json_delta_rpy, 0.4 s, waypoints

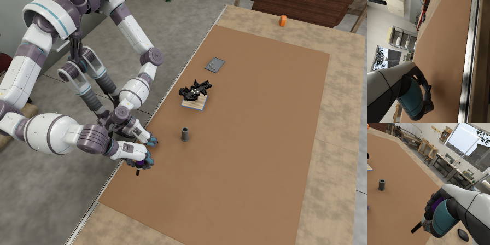R 719 -559 1093, 1 0 -100, 91 42 1, 25, tips 22 37 152, 33 82 154, 9 83 153. L 601 -263 780, 38 50 -78, -84 53 -7, 0, tips 24 -46 133, 27 -72 136, 9 -56 79. Base. Camera 1093 -921 2033, -25 54 -80, 91 42 0

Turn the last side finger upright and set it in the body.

{"right": {"position": {"x": -0.4, "y": 0.5, "z": 1.3}, "grip": 0.08, "thumb": {"thumb_x": 1.3, "thumb_y": 22.1, "thumb_z": -7.1}, "index": {"index_x": -1.9, "index_y": -10.1, "index_z": -2.9}, "middle": {"middle_x": -0.6, "middle_y": -12.7, "middle_z": -5.0}}, "left": {"position": {"x": -1.9, "y": -1.0, "z": 5.7}, "rotation": {"roll": -20.3, "pitch": 13.7, "yaw": 1.9}, "thumb": {"thumb_x": 0.9, "thumb_y": -4.0, "thumb_z": -2.0}, "index": {"index_x": 0.8, "index_y": 3.9, "index_z": -2.1}, "middle": {"middle_x": 0.0, "middle_y": -0.3, "middle_z": 0.0}}, "base": {"forward": 0.0, "left": 0.2, "turn_left": 0.0}}
